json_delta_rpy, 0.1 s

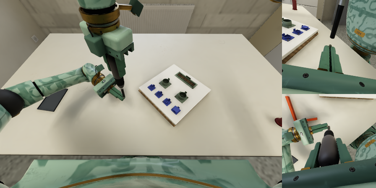R 398 74 291, 0 0 -100, -57 -82 0, 34. L 408 89 104, -56 -81 -18, -82 57 0, 2. Base. Head 0 58. Camera 171 0 514, 53 0 -85, 0 -100 0

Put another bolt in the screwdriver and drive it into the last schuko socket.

{"right": {"position": {"x": 0.8, "y": 1.1, "z": -2.8}, "grip": 0.00}, "left": {"grip": 0.00}}
